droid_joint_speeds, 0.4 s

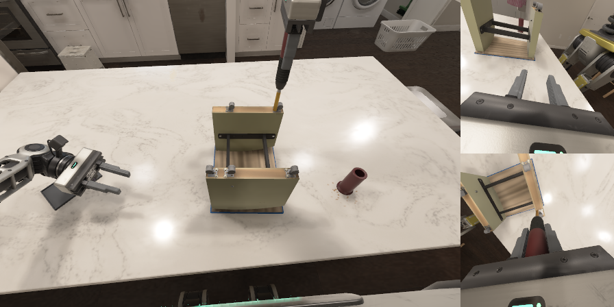R joints 103 28 -91 72 -81 98 -37, 531 -158 1094, 0 0 -100, 99 -14 0, 30. L joints 34 52 -53 60 139 -95 63, 377 262 866, -25 -94 -25, -97 25 0, 40. Torso joints 446. Base. Head -4 53. Camera 113 -5 1311, 60 -4 -80, -7 -100 0

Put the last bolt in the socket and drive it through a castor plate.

[-0.01, 0.01, 0.00, 0.01, 0.00, -0.01, 0.01, 0.82, 0.00, 0.00, 0.00, 0.00, 0.00, 0.00, 0.00, 0.64, 0.000, 0.000, 0.000, 0.000, 0.00, 0.00]
